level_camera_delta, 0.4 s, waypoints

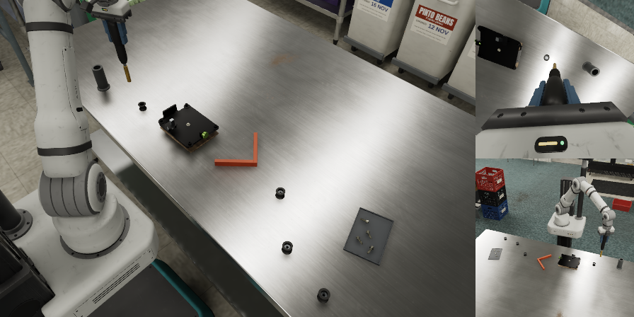R -380 656 1072, 0 100 0, -95 0 31, 34. Base. Camera 923, -1 75 66, 100 1 0

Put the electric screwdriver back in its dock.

R363496597500468500467 B500500500
